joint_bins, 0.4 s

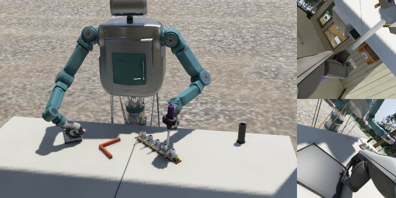R joints 32 30 -31 58 79 -89 -111, 401 -262 774, -4 7 -100, -37 93 8, 0, tips 18 40 105, 19 54 107, 7 44 67. L joints 2 39 -28 105 -76 -33 28, 526 319 973, 81 59 -3, -59 79 -16, 0, tips 35 -64 103, 20 -37 68, 6 -37 67. Torso joints 379. Base. Camera 2022 437 1841, -89 -15 -43, -16 99 -2

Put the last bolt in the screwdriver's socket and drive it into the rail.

117 127 136 161 121 144 210 0 129 130 127 128 126 128 128 128 126 128 88 118 144 162 111 118 0 128 128 128 128 128 128 128 128 128 128 128 128 128
